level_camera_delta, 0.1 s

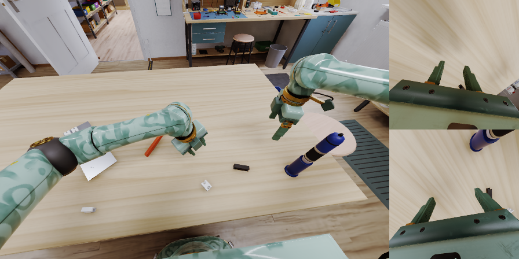R 293 389 332, 0 100 0, -23 0 -97, 95. L 13 461 283, 30 94 16, 74 -34 58, 45. Base. Camera 519, 0 78 63, 100 0 0

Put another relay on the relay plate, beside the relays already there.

L510502469481462503500
